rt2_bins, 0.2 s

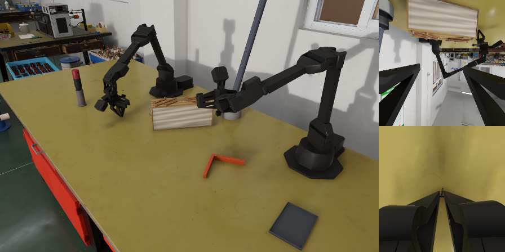R 447 -349 17, -19 -6 -98, -30 95 0, 6. L 315 114 238, -29 -91 -28, 95 -31 2, 66. Camera 1002 781 664, -58 -64 -50, -74 67 1

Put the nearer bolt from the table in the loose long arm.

0 128 132 140 134 129 135 255 128 128 128 128 128 128 0
